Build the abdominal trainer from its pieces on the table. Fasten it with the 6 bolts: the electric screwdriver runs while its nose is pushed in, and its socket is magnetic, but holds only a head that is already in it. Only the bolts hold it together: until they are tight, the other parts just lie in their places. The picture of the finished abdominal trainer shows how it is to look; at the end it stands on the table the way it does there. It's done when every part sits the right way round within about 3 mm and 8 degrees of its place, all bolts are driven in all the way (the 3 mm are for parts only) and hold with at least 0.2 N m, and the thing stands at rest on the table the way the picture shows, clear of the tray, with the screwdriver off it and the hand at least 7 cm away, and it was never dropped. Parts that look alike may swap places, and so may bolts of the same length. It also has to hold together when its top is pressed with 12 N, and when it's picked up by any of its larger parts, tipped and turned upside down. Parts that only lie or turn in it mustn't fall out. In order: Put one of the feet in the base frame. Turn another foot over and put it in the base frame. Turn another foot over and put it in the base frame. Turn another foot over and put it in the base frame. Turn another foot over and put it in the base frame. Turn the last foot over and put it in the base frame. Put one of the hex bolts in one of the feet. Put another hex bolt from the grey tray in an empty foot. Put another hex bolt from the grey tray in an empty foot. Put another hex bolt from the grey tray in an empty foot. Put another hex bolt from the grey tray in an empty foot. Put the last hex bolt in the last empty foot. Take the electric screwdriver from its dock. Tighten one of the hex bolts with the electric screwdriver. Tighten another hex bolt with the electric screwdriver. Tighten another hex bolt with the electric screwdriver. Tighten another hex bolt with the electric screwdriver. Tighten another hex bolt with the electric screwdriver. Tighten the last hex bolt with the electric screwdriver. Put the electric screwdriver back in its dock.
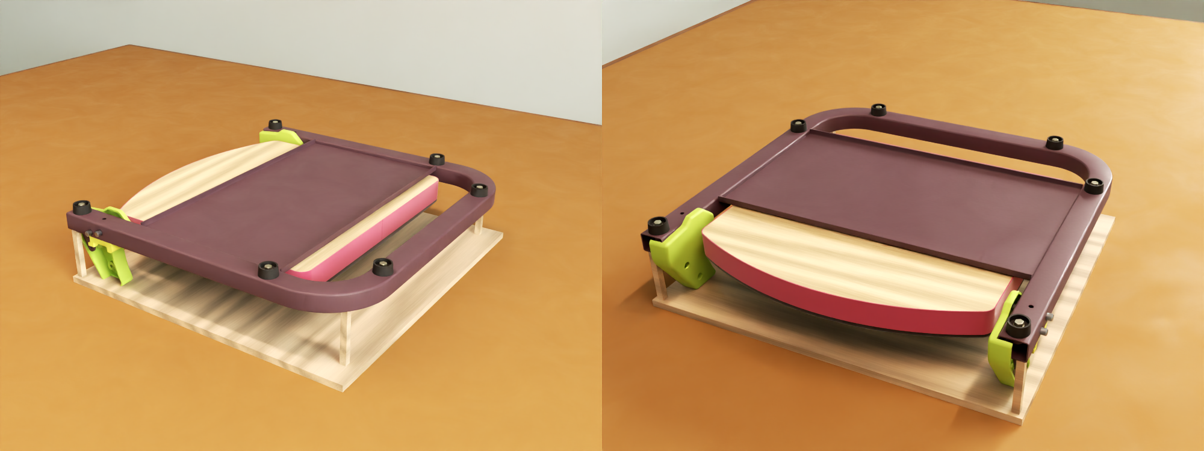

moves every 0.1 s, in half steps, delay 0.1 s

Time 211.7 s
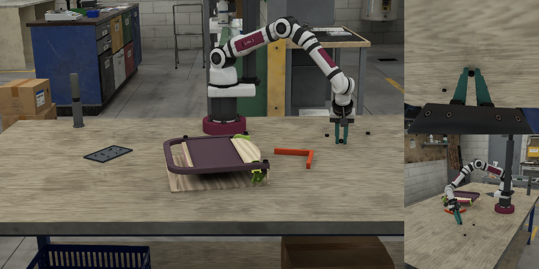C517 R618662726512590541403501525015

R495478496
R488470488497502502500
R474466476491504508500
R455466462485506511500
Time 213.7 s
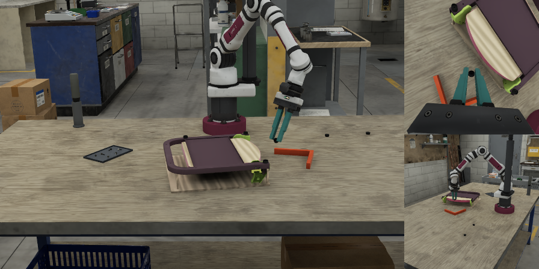C517 R550642670466591475420486559015

R410480432471510522500
R407482436471512522500
R410484437471512522500
R415484434471510522500
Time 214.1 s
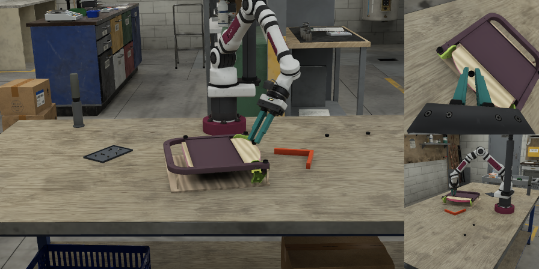C517 R531638656451579462427487568015

R415486434471510522500
R413488435470512520500
R416490435470510520500
R418494434472510519500
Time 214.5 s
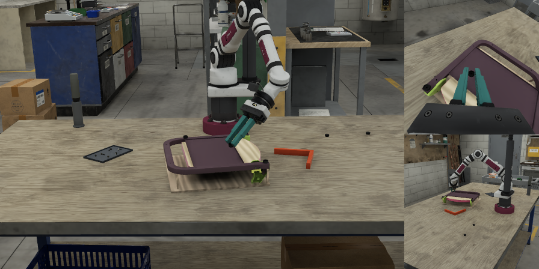C517 R513635643438563453435492575015

R425498439473510518500
R432500447475508517500
R443506454479506515500
R454514460482504513500
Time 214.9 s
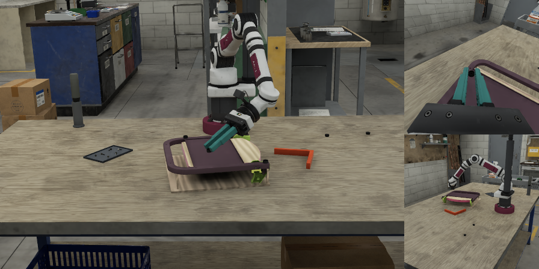C517 R497634630428546449441498581015

R468522472487504510500
R480526486
R492522493
R496512498
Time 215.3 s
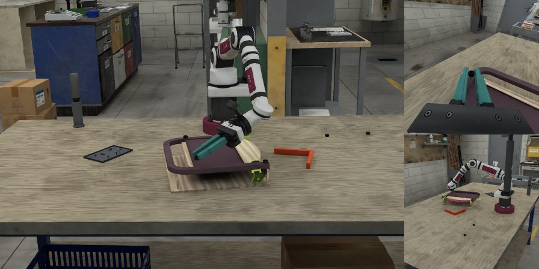C517 R490637624423537448444501583015

hold
hold
hold
hold
hold
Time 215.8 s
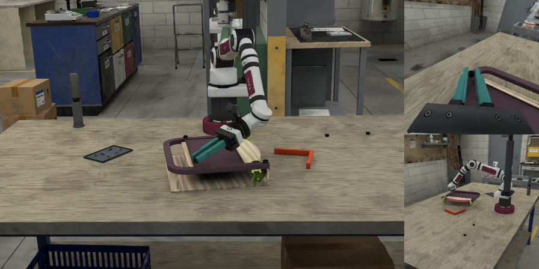C517 R489639624423536447444501583015

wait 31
R500504500
R499508498
R497510499
R497510499
R499510498
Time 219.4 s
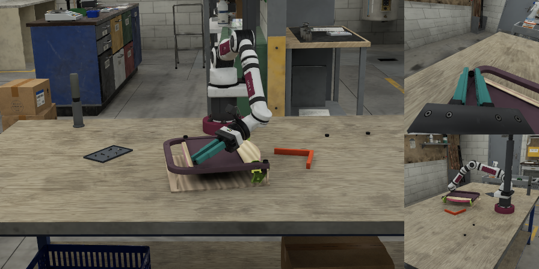C517 R489640624423536447444501583015

R499510498
R500508500
R500506500
R500504500
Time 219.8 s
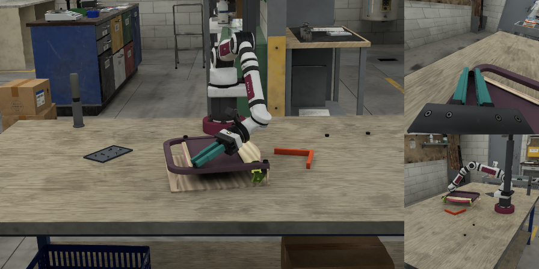C517 R489642623423536447444501583015

R500504500
R500506500
R500506500
R500500500
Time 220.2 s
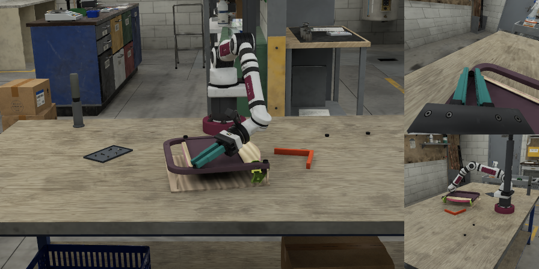C517 R489643623423536447444501583015

hold
hold
hold
hold
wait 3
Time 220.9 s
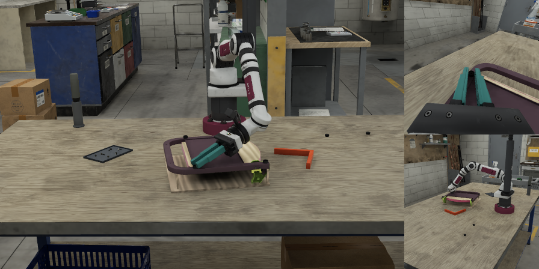C517 R489643623423536447444501583015

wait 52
R500500500500500500508
hold
hold
hold
hold
R500492500
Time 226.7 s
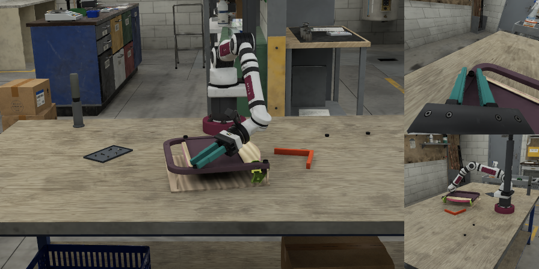C517 R489643623423536447444501583023

R500480500
R506472506
R517468513503498498500
R538472529509496495500
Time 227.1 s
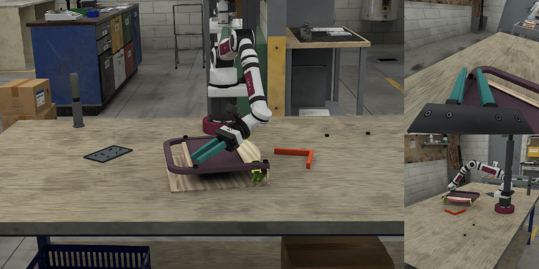C517 R490639624424537447443501582023

R558478545513494490500
R574486556518494487500
R581492564520494486500
R585500566521492485500
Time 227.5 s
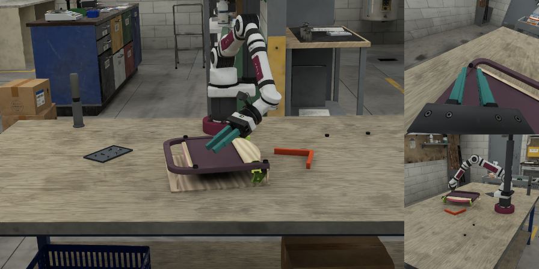C517 R503635634429547447439498579023

R586506568521492485500
R587506570522492487500
R586504573524492486500
R585504571523492484500
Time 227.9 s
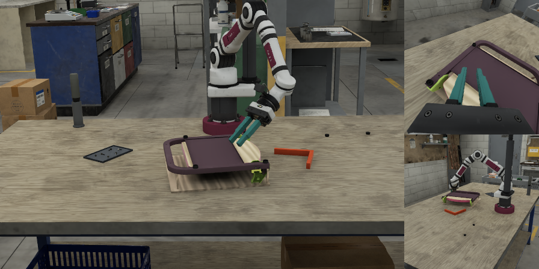C517 R521635648438561450433493574023

R584506569523492484507
R585510566523492484500
R585512566523492484500
R588512567521492485500
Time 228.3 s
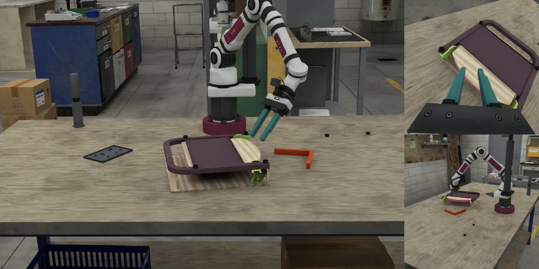C517 R539637663448574457428489568030

R590512568521492485500
R592512571523490484500
R593510576523490484500
R591510577523492484500
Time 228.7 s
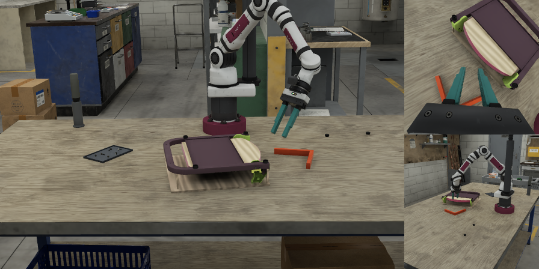C517 R558639677458584465422487561030

R588510576523492484500
R586512573522490482500
R585514571522490482500
R588514571525492483500
